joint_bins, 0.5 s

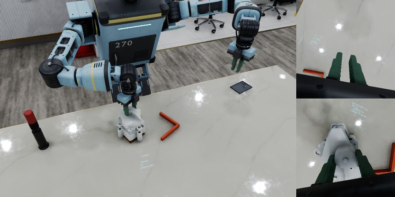R joints 101 34 -86 109 79 -91 43, 452 -123 136, 0 0 -100, -53 85 0, 43. L joints 145 66 -119 101 -77 89 146, 477 409 268, 0 -1 -100, 90 43 -1, 16. Torso joints 432. Camera 1219 -309 910, -70 25 -67, 34 94 0

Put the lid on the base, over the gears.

126 128 127 127 125 130 127 75 128 128 128 128 128 128 128 38 128
